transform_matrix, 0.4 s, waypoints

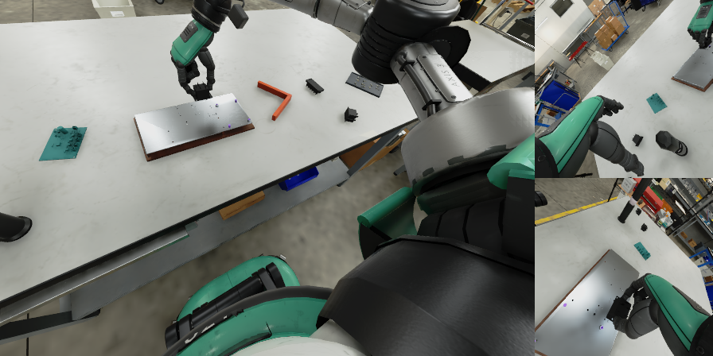R 624 -137 91, 2 -11 -99, -3 99 -11, 17, tips 15 25 124, 16 71 125, 6 45 64, -10 43 56, -22 42 51. L 501 330 285, 0 0 -100, -97 26 0, 96, tips 15 12 123, 21 -106 124, 4 -106 125, -13 -107 122, -28 -104 102. Base. Head -30 47. Camera 176 -40 402, 38 -34 -86, -49 -86 13
right matrix: -1.000 -0.025 0.018 0.624 -0.027 0.994 -0.108 -0.137 -0.015 -0.109 -0.994 0.091; gripper: 0.017; thumb: 0.015 0.025 0.124; index: 0.016 0.071 0.125; middle: 0.006 0.045 0.064; ring: -0.010 0.043 0.056; little: -0.022 0.042 0.051
left matrix: -0.260 -0.966 0.003 0.501 -0.966 0.260 -0.001 0.330 0.000 -0.004 -1.000 0.285; gripper: 0.096; thumb: 0.015 0.012 0.123; index: 0.021 -0.106 0.124; middle: 0.004 -0.106 0.125; ring: -0.013 -0.107 0.122; little: -0.028 -0.104 0.102
base: 0.000 0.000 0.000
head: -0.528 0.824

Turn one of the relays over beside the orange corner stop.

right matrix: -1.000 -0.026 0.018 0.624 -0.027 0.994 -0.108 -0.137 -0.015 -0.109 -0.994 0.092; gripper: 0.016; thumb: 0.015 0.027 0.124; index: 0.015 0.069 0.125; middle: 0.006 0.044 0.063; ring: -0.010 0.043 0.057
left matrix: -0.247 -0.969 -0.002 0.502 -0.969 0.247 0.002 0.329 -0.002 0.002 -1.000 0.285
base: -0.001 -0.002 0.000
head: -0.525 0.823
